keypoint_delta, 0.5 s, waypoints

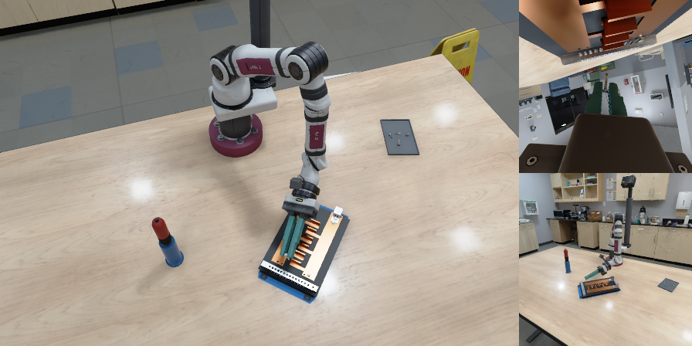R 50 889 406, -31 34 -89, 85 -31 -42, 8. Camera 972, -2 81 59, 100 2 0

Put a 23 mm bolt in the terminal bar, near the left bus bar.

R469535494487465495476483502
